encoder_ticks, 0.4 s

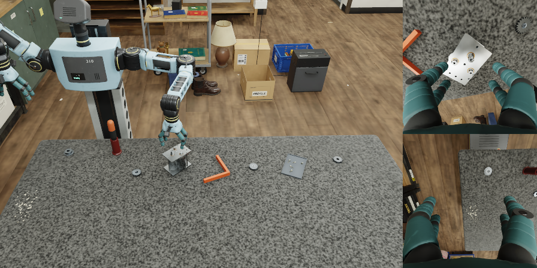R joints -9 143 32 109 -37 85 127, 389 -222 381, 0 0 -100, 0 100 0, 112, tips 19 -66 131, 19 66 131, -19 66 131, -19 -66 131. L joints 87 80 -89 96 -90 89 -88, 446 442 154, -1 -1 -100, -25 -97 1, 74, tips 19 46 131, 19 -45 132, -19 -45 132, -19 44 132. Torso joints 658. Base. Camera 1597 554 1146, -77 1 -63, 2 100 0
1941,3672,2408,3288,1631,3013,3488,112,19,-66,131,19,66,131,-19,66,131,-19,-66,131,3041,2954,1037,3139,1022,3059,1046,74,19,46,131,19,-45,132,-19,-45,132,-19,44,132,658,0,0,2048

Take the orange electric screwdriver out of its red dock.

1941,3671,2408,3288,1630,3013,3488,112,19,-66,131,19,66,131,-19,66,131,-19,-66,131,3040,2954,1053,3151,1042,3074,1288,77,19,46,131,19,-46,131,-19,-46,131,-19,46,131,658,0,0,2048
